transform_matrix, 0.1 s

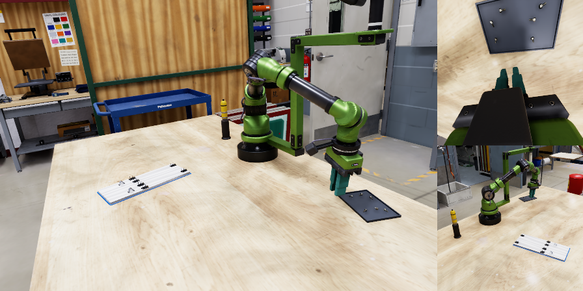R 34 470 58, -4 -16 -99, 23 96 -16, 13. Camera 621 1013 473, -38 -86 -33, -90 43 -8
matrix: -0.972 0.233 -0.038 0.034 0.236 0.959 -0.156 0.470 0.000 -0.160 -0.987 0.058; gripper: 0.013

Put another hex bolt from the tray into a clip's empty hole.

matrix: -0.992 0.088 -0.093 0.001 0.093 0.994 -0.055 0.507 0.088 -0.063 -0.994 0.058
